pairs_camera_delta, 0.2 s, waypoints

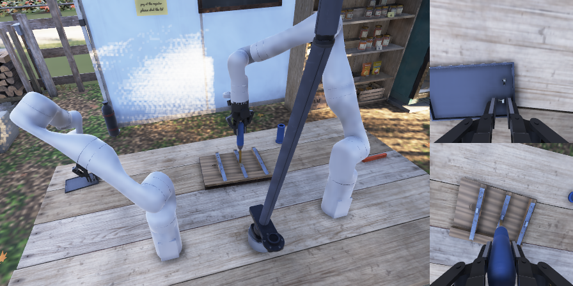R 112 -62 1177, 6 83 56, 90 -29 32, 32. L -585 162 1252, 5 83 56, 94 -23 26, 18. Camera 1596, -5 -83 -56

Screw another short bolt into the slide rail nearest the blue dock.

R: position x=+1 y=+4 z=+2 rotation rx=-0.1 ry=-0.1 rz=+0.2 grip=-10 | L: position x=+1 y=+1 z=+1 rotation rx=-0.1 ry=+0.1 rz=+0.1 grip=+1
